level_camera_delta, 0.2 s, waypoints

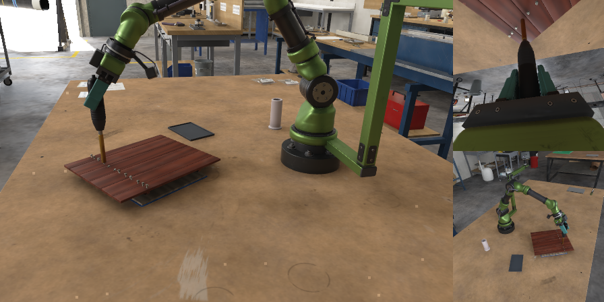R -316 254 877, -52 84 -13, 23 0 -97, 38. Camera 459, 1 40 92, 100 -2 0

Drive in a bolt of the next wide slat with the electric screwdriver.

R499505500500500499462
